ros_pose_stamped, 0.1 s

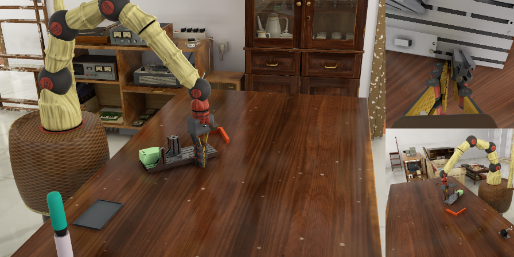R 626 -12 19, -1 0 -100, 59 81 0, 6. Base. Camera 1090 -1492 809, -29 87 -39, 95 30 -4
pose: {position: {x: 0.6265, y: -0.0123, z: 0.0190}, orientation: {x: -0.308, y: -0.951, z: 0.002, w: 0.003}}
gripper: {position: 0.0062}
base: {forward: 0.0000, left: 0.0000, turn_left: 0.000}

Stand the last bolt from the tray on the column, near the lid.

pose: {position: {x: 0.6309, y: -0.0168, z: 0.0333}, orientation: {x: -0.308, y: -0.951, z: 0.001, w: 0.002}}
gripper: {position: 0.0060}
base: {forward: 0.0000, left: -0.0001, turn_left: 0.000}
